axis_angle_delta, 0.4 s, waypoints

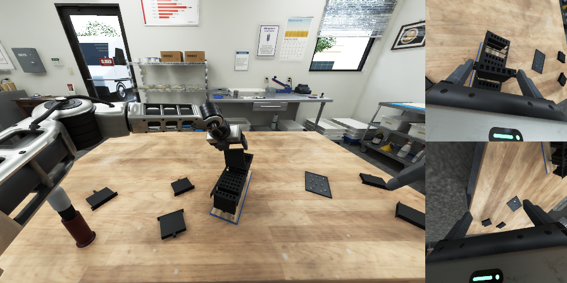R 347 -282 294, 42 0 -91, 58 77 27, 110. L 620 65 209, 60 -27 -75, -12 -96 25, 93. Base. Camera 129 22 482, 87 22 -45, 24 -97 0

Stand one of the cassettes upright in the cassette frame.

right position: 0.0 0.0 0.0; rotation: 0.14 -0.46 -0.88 0.5
left position: -0.4 -0.3 -0.8; gripper: 8.0
base: 0.0 0.0 0.0
